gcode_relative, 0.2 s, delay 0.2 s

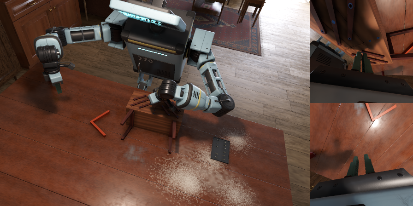R 524 -365 237, 0 -1 -100, 67 74 -1, 18. L 371 90 183, -36 -35 -86, 73 -68 -4, 6. Base. Camera 1159 257 1019, -67 -14 -73, -30 95 9

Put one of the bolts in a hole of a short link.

T2 G91 G1 X0.3 Y-2.2 Z-1.0 A0.0 B0.0 C0.0 S0.0
